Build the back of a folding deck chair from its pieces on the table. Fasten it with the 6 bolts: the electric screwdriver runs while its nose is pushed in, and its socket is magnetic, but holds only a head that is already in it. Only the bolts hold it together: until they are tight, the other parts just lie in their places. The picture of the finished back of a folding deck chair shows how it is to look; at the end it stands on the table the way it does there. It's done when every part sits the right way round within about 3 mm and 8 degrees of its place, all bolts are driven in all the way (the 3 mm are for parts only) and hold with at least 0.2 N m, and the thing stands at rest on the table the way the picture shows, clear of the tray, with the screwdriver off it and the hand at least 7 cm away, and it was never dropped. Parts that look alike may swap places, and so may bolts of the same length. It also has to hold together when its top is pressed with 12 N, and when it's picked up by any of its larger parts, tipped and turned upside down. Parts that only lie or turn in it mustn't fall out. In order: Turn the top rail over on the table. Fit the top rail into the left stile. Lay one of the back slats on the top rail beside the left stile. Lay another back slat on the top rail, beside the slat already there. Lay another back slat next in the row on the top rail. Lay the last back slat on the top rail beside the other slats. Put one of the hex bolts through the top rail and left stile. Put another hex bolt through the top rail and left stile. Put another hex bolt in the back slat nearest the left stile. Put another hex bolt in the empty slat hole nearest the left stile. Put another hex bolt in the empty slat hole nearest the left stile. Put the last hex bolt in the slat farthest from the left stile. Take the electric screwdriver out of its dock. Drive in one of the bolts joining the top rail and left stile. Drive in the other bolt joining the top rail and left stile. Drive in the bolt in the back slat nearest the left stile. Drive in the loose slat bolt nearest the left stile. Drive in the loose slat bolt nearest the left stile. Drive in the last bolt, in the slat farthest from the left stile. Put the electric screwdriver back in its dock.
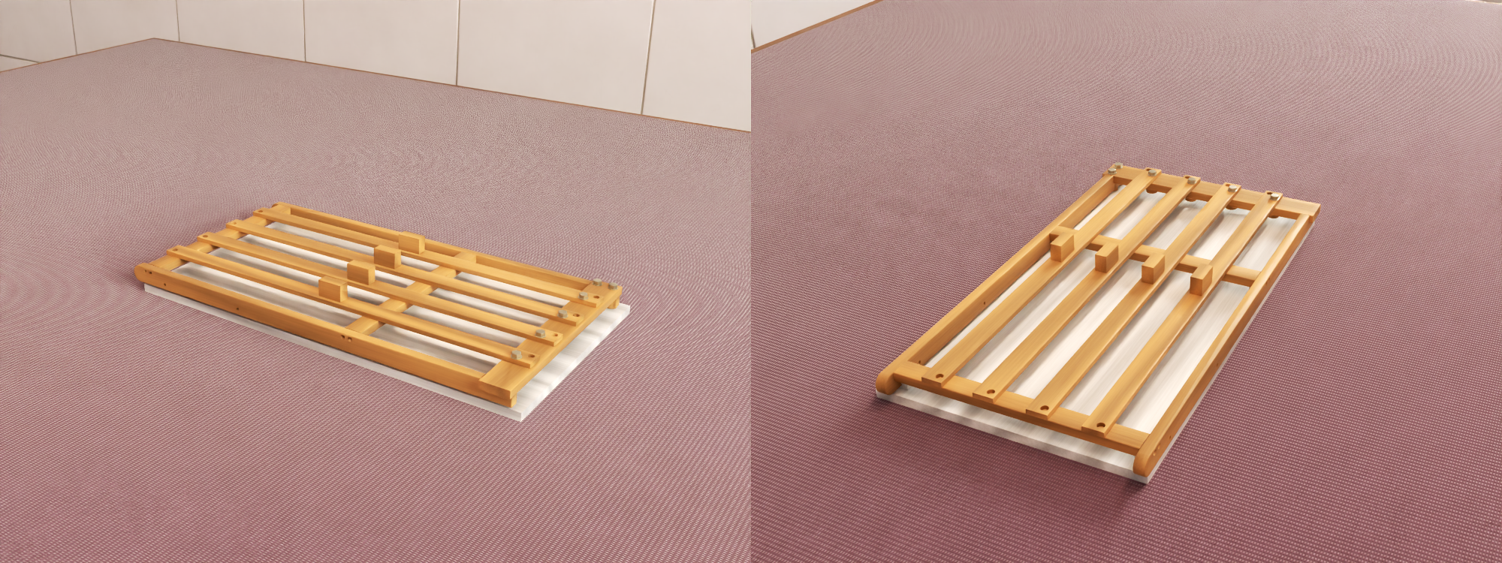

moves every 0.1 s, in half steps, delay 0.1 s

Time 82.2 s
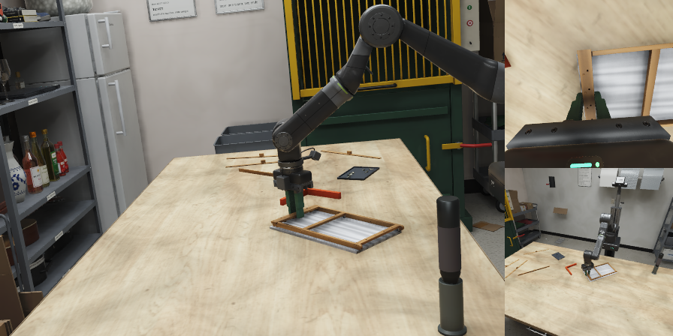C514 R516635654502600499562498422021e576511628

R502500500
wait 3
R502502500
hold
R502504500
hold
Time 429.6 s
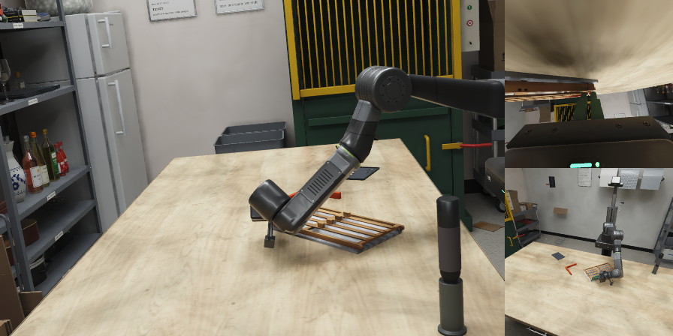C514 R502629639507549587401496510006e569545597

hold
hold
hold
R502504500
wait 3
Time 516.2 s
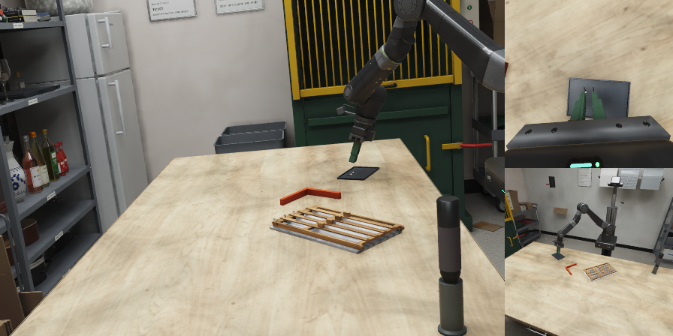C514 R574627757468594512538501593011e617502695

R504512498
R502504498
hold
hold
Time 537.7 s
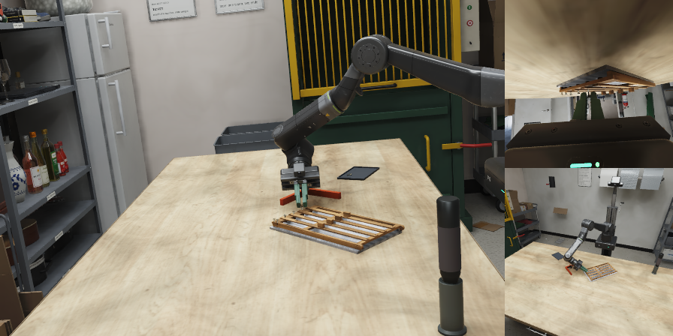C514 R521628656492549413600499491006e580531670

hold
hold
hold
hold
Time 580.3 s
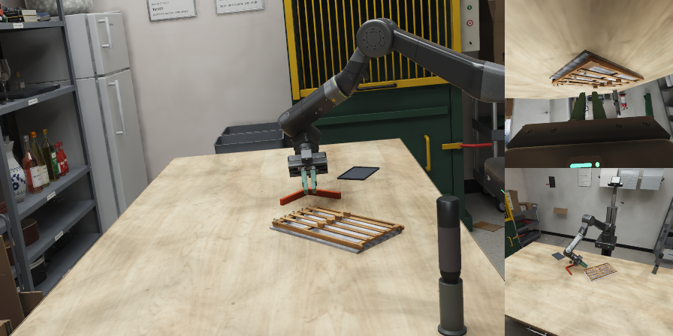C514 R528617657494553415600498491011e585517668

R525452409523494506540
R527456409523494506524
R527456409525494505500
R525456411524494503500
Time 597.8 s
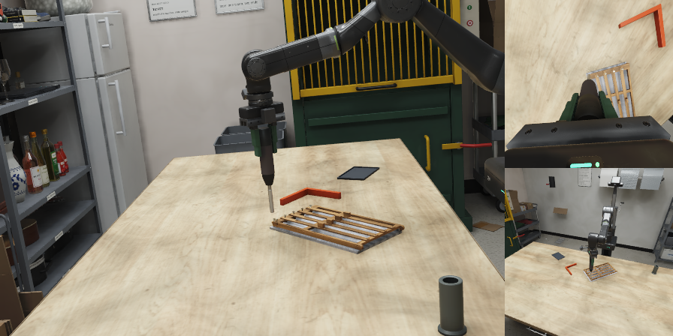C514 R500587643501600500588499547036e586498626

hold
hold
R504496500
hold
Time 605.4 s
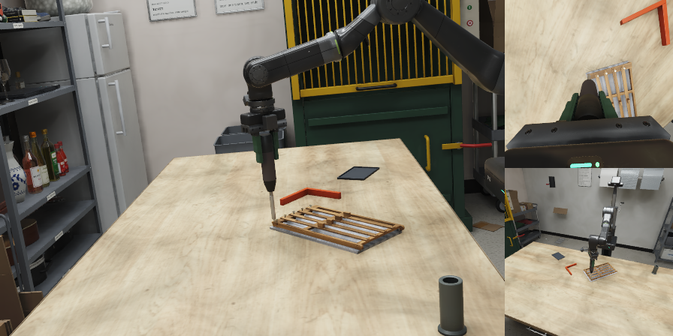C514 R500590642501600500588499547036e585498625

hold
R502496500
R502500500
R502502500
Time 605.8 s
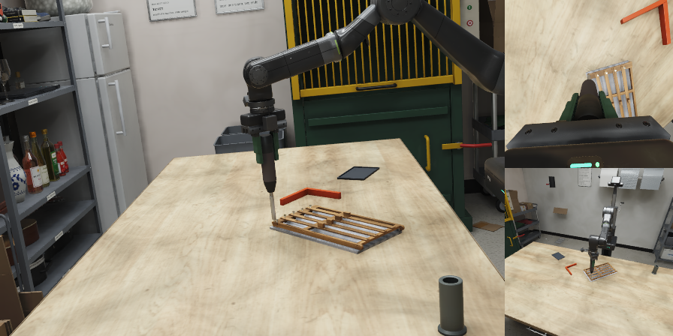C514 R501591641501600500588499547036e585499625

hold
hold
hold
hold
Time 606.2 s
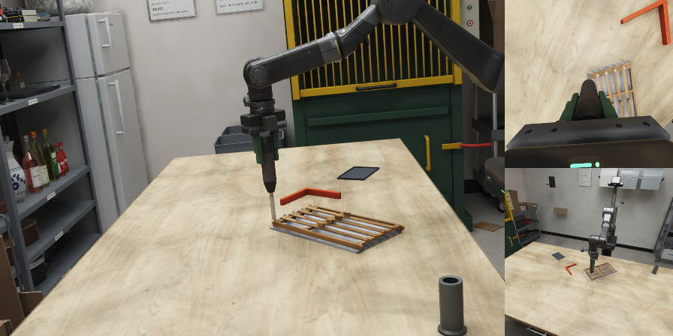C514 R501591641501600500588499547036e585499625

hold
R502502500
R502504500
R502506500
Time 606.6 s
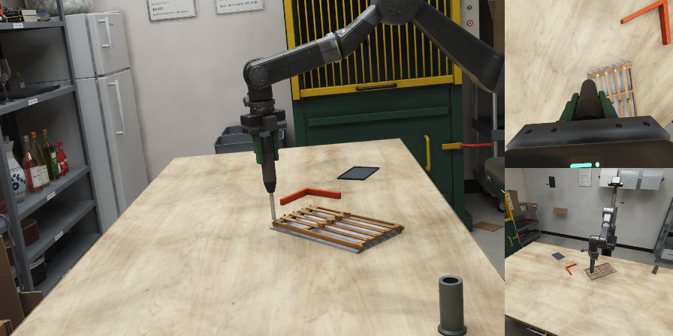C514 R501591641501600500588499547036e585499625

hold
hold
R502504500
hold
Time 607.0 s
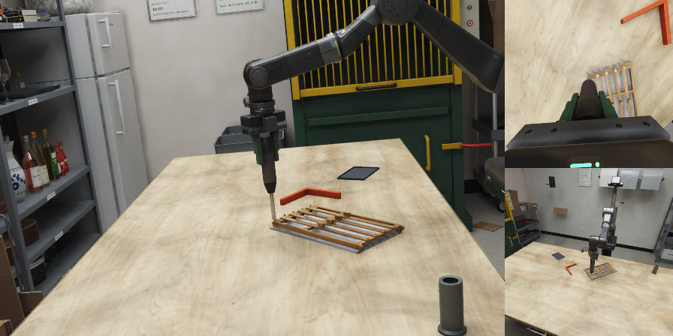C514 R501591641501600500588499547036e585499625

R502506500
hold
hold
hold
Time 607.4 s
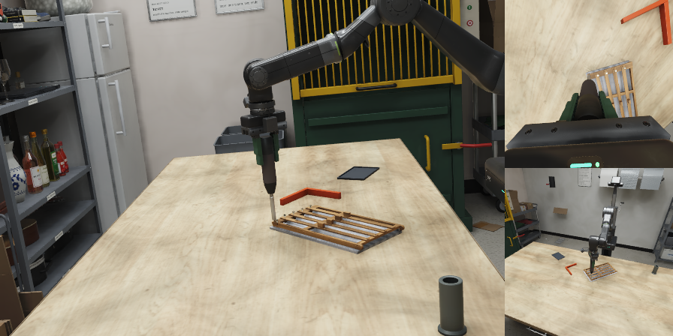C514 R501592641501600500588499547036e585499625

R502506502
hold
hold
hold
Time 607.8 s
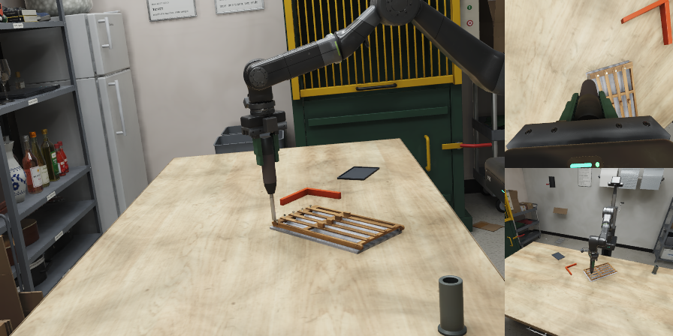C514 R501592641501600500588499547036e585499625

R502506500
hold
hold
hold
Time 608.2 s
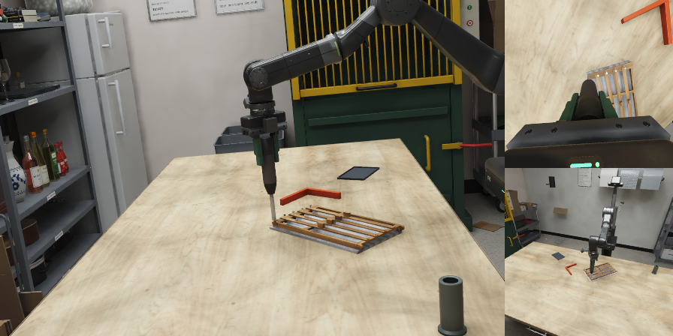C514 R501592641501600500588499547036e585499625

hold
R502506500
hold
hold
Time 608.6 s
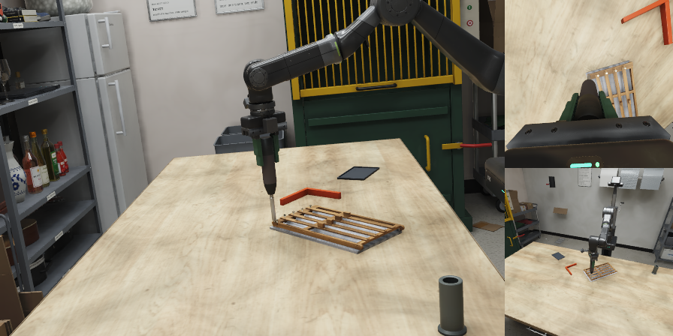C514 R501592641501600500588499547036e585499625

hold
R502506500
hold
hold
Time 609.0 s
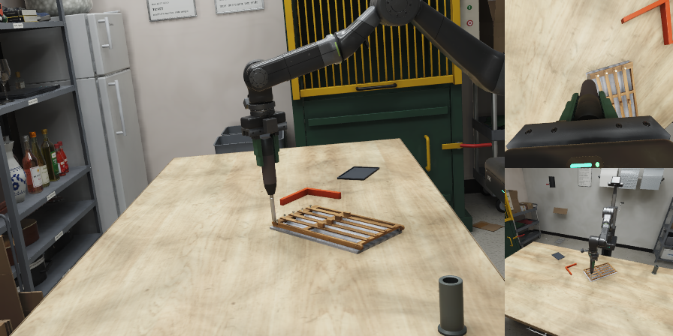C514 R501592641501600500588499547036e585499625

hold
hold
hold
R502506500
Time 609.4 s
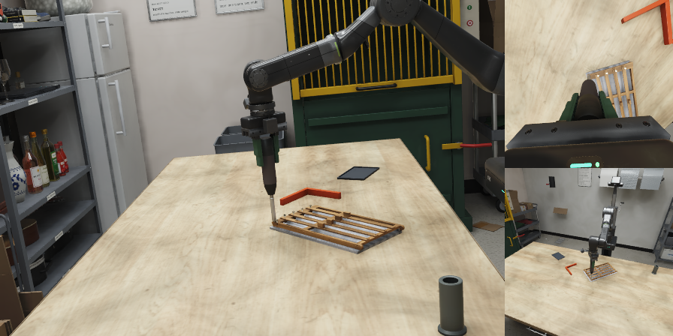C514 R501592641501600500588499547036e585499625

hold
hold
hold
hold
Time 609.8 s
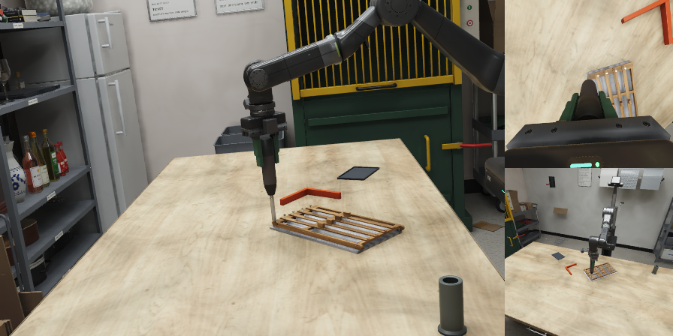C514 R501593641501600500588499547036e585500625

hold
R502506500
hold
hold
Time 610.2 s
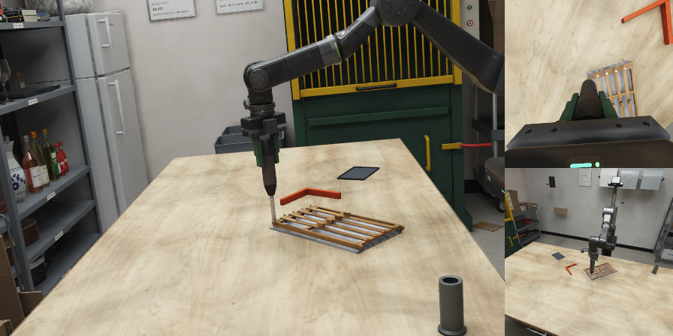C514 R501593641501600500588499547036e585500625

hold
hold
hold
hold
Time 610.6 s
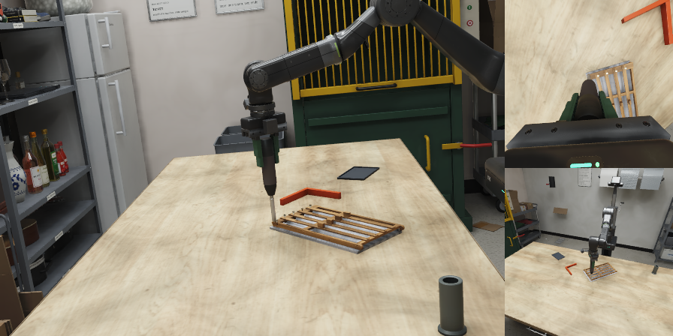C514 R501593641501600500588499547036e585500625

hold
hold
hold
hold
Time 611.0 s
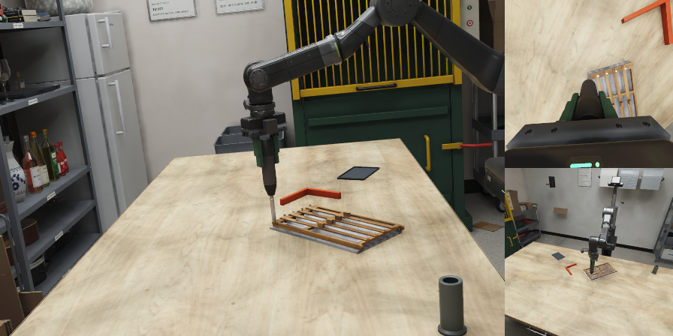C514 R501593641501600500588499547036e585500625

hold
hold
R502502500
R502496502
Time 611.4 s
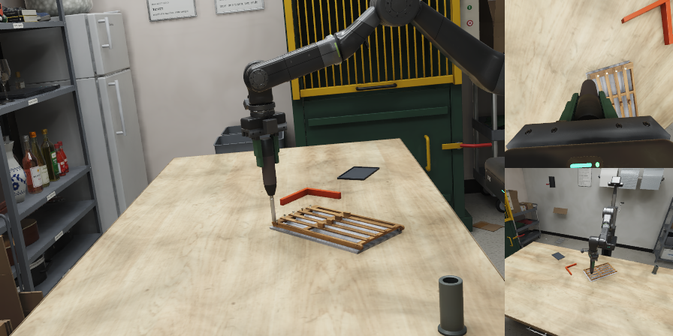C514 R501593641501600500588499547036e585500625

R503494506496500502500
R501494514490500501500
R501498528482500502500
R502500542470500501500
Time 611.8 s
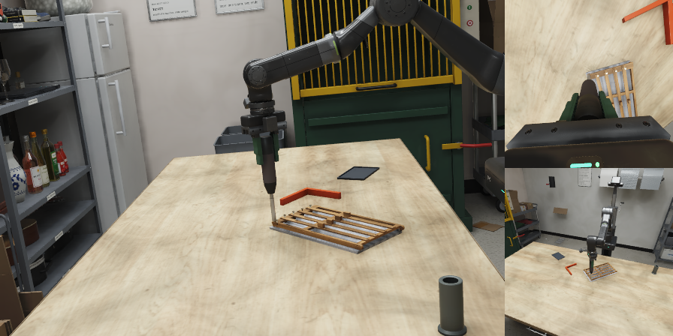C514 R500592644501600495588502547036e585499627

R503504552464500502500
R504508556464500502500
R504510554466500502500
R503512552468502501500
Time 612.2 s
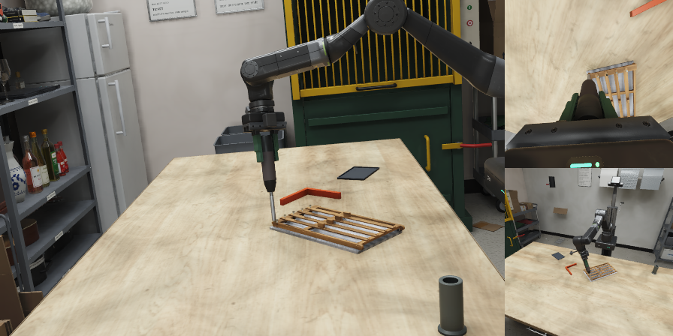C514 R501594656500593463588517544036e582507644

R502506540476502501500
R500496522484500502500
R501486508
R502480502498500500500
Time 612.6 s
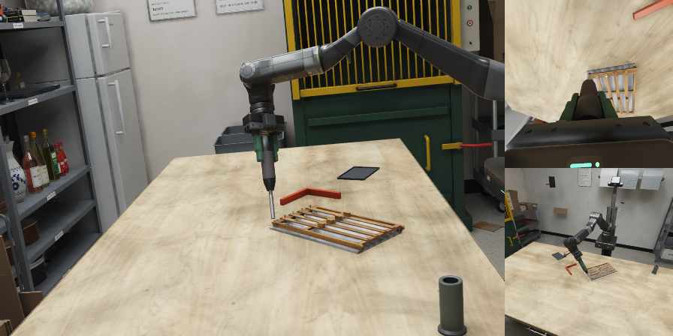C514 R501595662499588452588523541036e581512652

R502480498
R502484498
hold
R502494500
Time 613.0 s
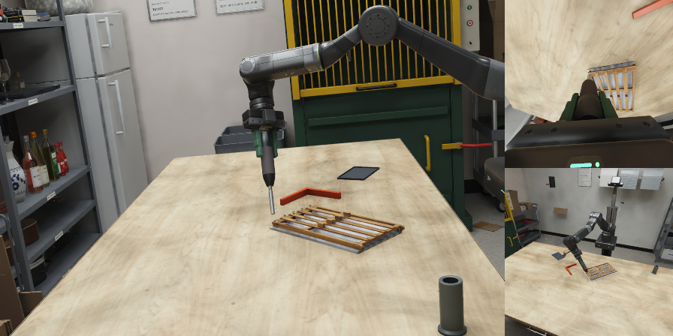C514 R501592662500587452588523541036e581511652

hold
hold
hold
hold
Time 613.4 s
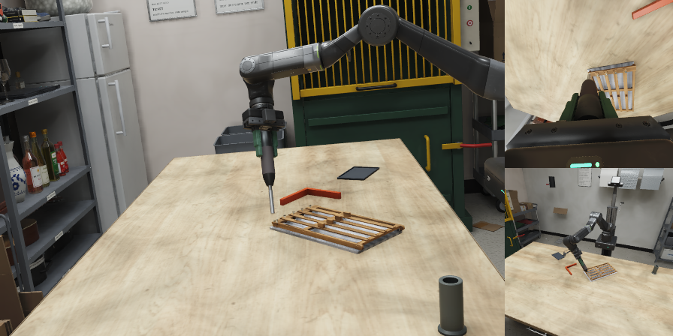C514 R501592662500587452588523541036e581511652

hold
hold
hold
hold
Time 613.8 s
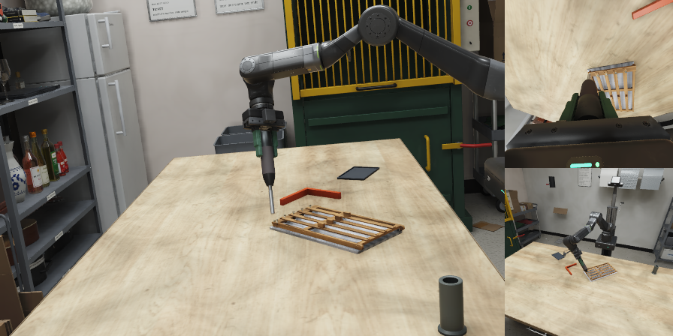C514 R501592662500587452588523541036e581511652

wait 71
R504494496
R503490486506500499500
R501486474516500500500
R502478462526500501500
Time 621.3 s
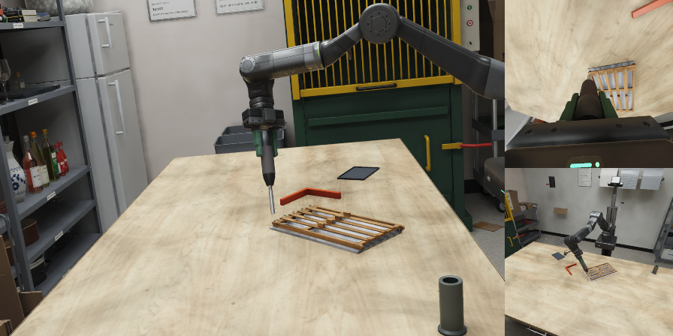C514 R501591659500590457588521542036e582508648

R503474455532500501500
R505476451534500498500
R505482449534500498500
R505486449534500500500
